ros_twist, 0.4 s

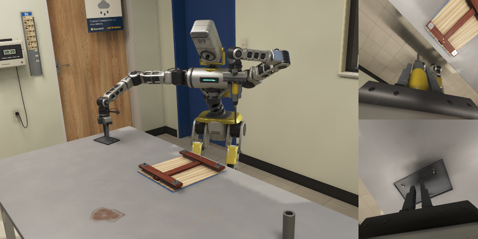R 325 -618 798, 0 0 -100, 54 84 0, 13. L 431 238 1106, 0 0 -100, 1 -100 0, 34. Base. Camera 2179 682 1529, -88 -38 -29, -38 92 -5

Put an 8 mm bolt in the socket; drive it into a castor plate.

right_twist: {linear: {x: 0.008, y: 0.023, z: -0.037}, angular: {x: 0.00, y: 0.00, z: 0.08}}
right_gripper: {position: 0.008}
left_twist: {linear: {x: 0.000, y: 0.000, z: 0.000}, angular: {x: 0.00, y: 0.00, z: 0.00}}
left_gripper: {position: 0.000}
cmd_vel: {linear: {x: 0.000, y: 0.000}, angular: {z: 0.000}}
